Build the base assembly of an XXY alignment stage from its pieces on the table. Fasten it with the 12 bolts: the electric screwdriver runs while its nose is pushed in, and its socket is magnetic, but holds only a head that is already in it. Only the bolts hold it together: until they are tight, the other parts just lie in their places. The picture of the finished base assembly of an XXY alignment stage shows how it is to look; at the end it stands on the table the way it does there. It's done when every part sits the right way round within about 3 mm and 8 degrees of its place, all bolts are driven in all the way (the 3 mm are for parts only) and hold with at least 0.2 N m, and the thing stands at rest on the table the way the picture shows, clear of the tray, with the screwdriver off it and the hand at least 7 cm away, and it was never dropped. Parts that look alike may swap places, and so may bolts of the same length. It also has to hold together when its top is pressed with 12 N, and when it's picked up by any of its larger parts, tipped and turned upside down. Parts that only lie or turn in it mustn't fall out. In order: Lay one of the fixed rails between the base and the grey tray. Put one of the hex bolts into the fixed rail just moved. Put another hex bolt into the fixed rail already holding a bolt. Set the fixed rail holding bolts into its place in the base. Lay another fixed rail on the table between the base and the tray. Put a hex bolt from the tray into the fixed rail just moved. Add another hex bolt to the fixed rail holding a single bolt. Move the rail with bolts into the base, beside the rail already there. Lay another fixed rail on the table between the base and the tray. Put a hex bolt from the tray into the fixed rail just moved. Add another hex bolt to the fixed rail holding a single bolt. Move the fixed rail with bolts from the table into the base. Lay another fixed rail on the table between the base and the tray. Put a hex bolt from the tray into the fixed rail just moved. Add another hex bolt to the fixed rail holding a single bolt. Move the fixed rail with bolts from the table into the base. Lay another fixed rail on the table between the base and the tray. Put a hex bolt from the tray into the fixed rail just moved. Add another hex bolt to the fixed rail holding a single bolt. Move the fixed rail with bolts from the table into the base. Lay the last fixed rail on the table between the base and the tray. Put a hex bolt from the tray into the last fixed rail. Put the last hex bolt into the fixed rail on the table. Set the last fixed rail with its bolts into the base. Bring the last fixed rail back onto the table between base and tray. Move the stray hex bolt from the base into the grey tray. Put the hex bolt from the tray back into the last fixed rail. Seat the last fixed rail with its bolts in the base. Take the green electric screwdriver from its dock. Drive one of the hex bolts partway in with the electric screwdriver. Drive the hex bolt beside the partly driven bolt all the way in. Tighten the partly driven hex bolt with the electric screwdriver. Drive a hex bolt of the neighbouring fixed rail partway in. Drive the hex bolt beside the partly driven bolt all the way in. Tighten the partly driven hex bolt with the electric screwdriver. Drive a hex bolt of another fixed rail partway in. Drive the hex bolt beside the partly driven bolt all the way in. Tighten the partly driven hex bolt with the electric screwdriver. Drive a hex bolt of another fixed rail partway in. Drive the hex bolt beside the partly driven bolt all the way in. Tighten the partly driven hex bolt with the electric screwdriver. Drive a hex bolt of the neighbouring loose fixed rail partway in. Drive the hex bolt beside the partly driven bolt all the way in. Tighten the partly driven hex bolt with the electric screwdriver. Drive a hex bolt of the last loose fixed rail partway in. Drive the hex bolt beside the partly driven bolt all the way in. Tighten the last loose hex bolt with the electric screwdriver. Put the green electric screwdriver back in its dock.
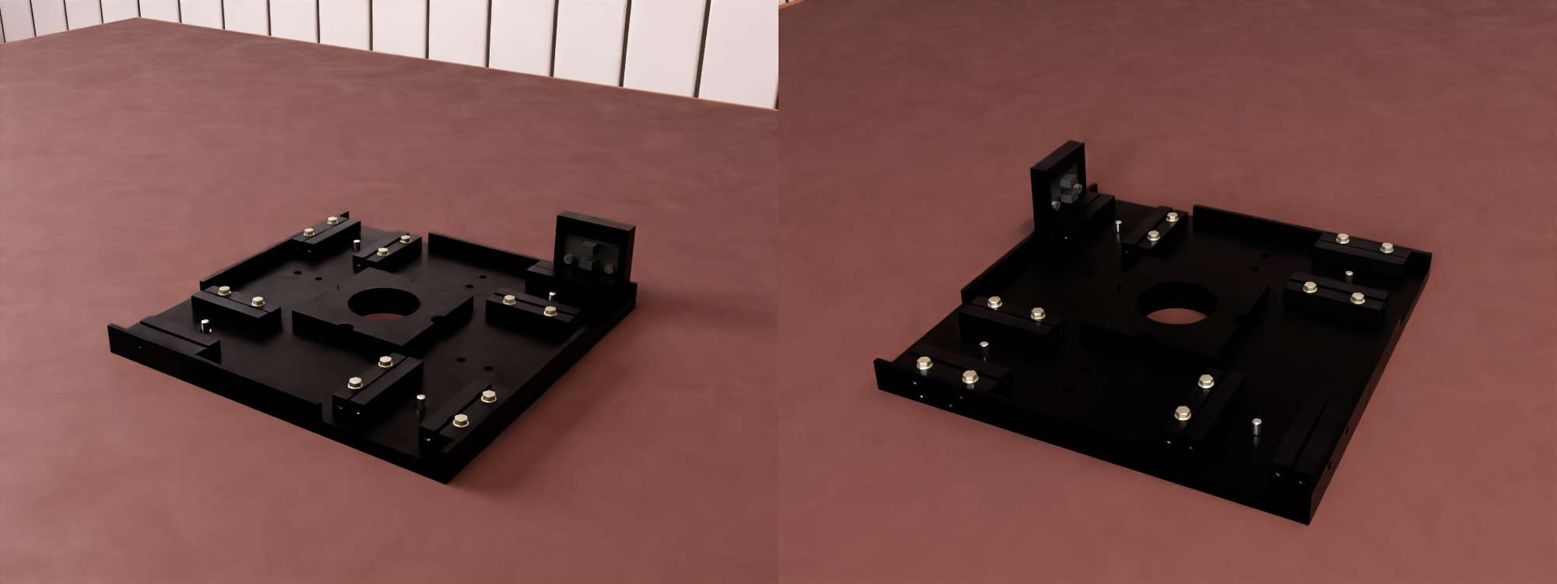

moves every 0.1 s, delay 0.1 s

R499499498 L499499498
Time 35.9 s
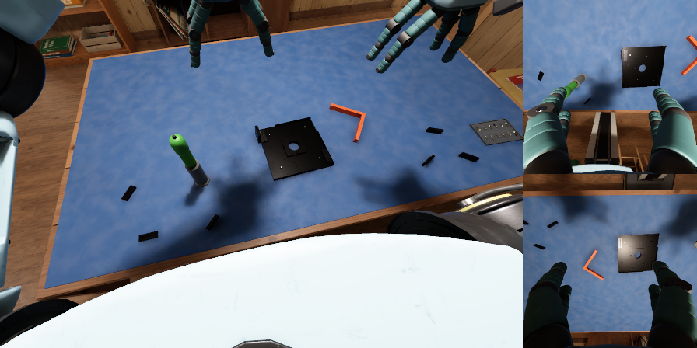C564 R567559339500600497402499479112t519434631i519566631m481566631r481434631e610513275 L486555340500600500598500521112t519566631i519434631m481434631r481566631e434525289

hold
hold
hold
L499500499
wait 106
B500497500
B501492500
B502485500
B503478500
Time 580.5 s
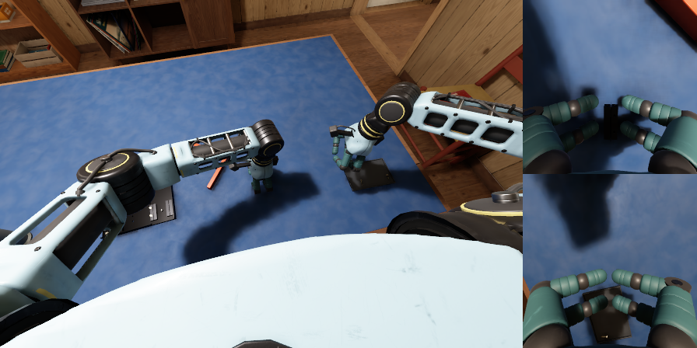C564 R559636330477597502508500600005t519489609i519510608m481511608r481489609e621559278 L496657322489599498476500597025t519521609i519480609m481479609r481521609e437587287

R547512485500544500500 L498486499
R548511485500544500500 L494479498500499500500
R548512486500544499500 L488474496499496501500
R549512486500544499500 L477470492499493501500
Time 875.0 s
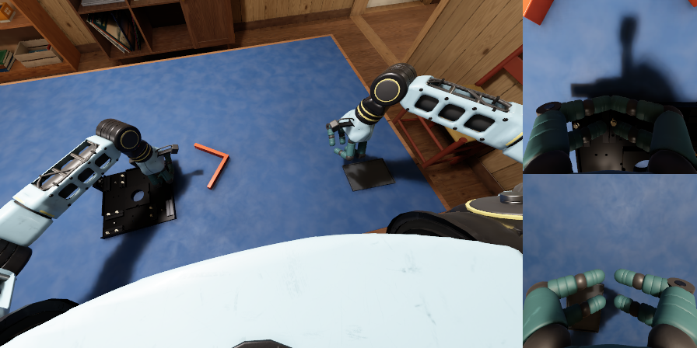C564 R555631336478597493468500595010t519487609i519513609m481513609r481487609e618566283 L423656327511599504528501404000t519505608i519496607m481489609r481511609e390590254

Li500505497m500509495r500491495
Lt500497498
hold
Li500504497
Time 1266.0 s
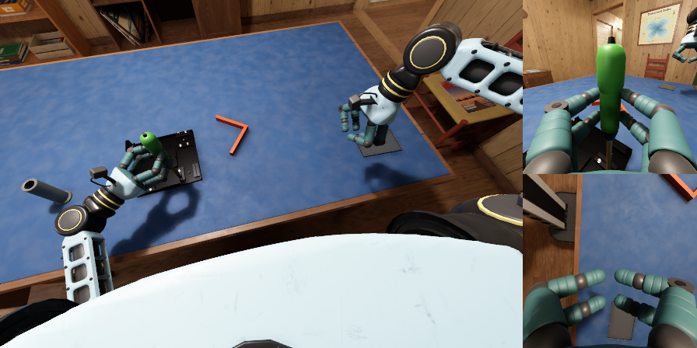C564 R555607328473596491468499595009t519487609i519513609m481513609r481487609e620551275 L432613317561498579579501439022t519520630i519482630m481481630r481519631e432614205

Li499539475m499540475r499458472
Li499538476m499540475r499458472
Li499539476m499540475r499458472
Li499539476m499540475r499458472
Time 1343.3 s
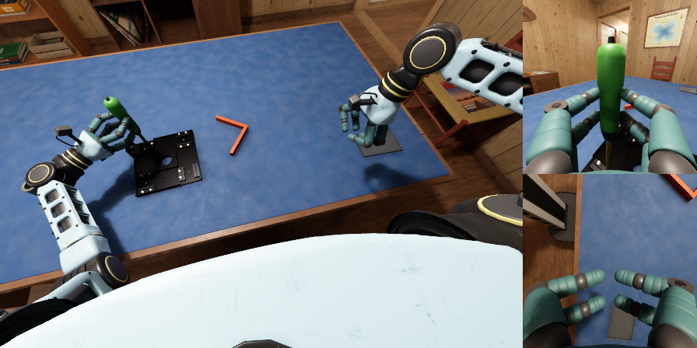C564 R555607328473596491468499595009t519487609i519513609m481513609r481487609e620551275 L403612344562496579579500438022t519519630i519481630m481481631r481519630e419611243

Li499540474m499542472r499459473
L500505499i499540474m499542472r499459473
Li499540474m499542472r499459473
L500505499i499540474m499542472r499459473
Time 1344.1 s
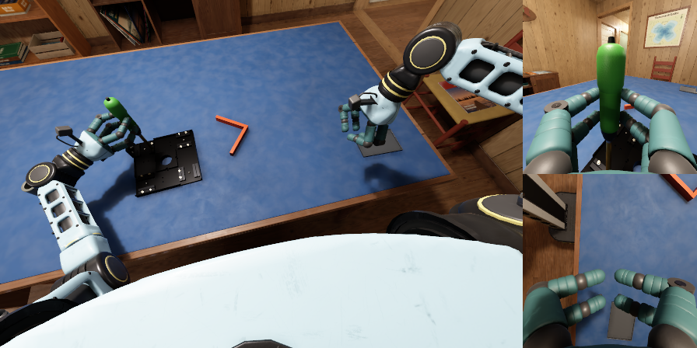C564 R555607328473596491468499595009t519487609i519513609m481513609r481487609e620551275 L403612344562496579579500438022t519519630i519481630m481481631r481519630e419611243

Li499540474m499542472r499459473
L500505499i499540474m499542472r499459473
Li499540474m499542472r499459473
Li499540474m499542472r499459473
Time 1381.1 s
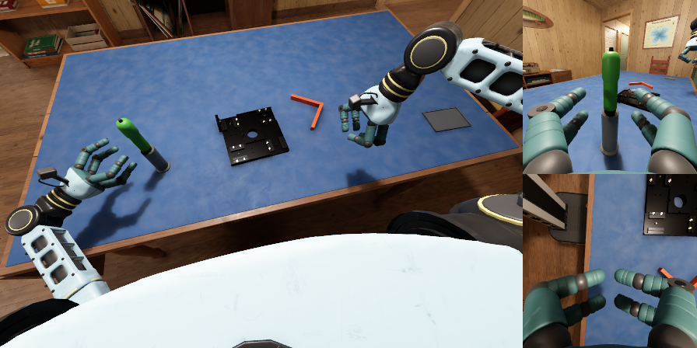C564 R555607329473596491467500594009t519487609i519513609m481513609r481487609e621551276 L403613313561496580580501439064t518540631i519460631m481460631r481540631e427616219

L475494467
L481496475
L489498485
hold
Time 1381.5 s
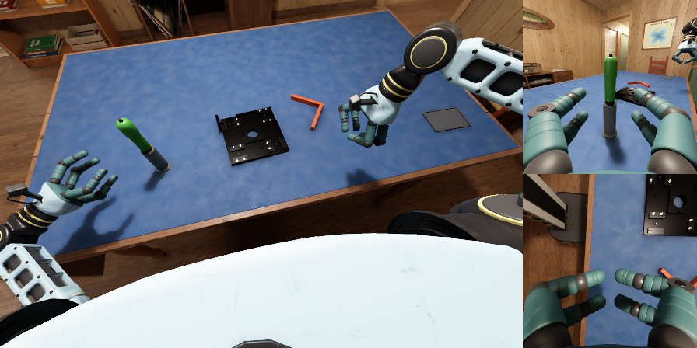C564 R555607329473596491466500594009t519487609i519513609m481513609r481487609e621551276 L396612304561496579579501439064t518540631i519460631m481460631r481540631e425615216

hold
hold
hold
hold
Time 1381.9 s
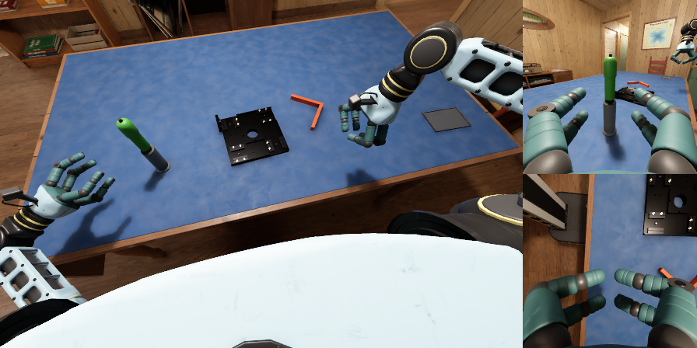C564 R555607329473596491466500594009t519487609i519513609m481513609r481487609e621551276 L396612304561496579579501439064t518540631i519460631m481460631r481540631e424615215

hold
hold
hold
hold
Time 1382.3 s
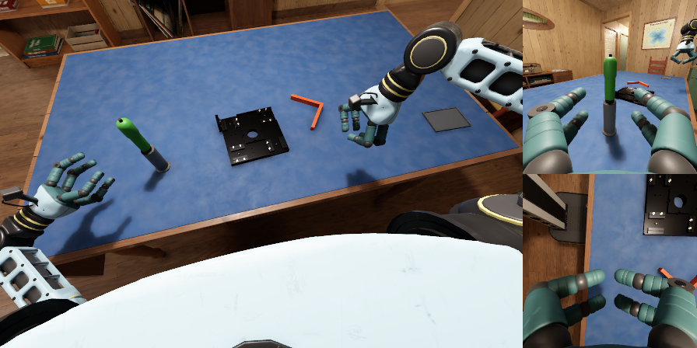C564 R555607329473596491466500594009t519487609i519513609m481513609r481487609e621551276 L396612304561496579579501439064t518540631i519460631m481460631r481540631e424615216

hold
hold
hold
hold
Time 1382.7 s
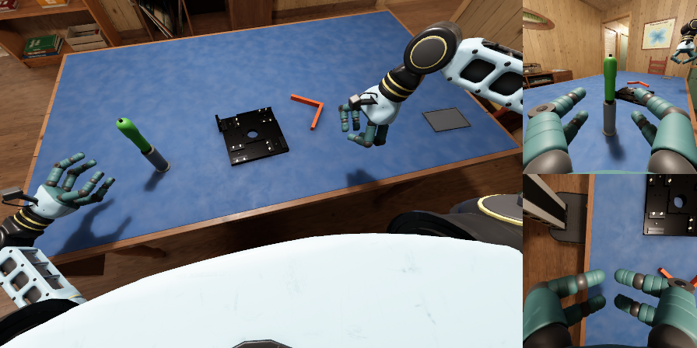C564 R555607329473596491467500594009t519487609i519513609m481513609r481487609e621551276 L396612304561496579579501439064t518540631i519460631m481460631r481540631e424615216

done
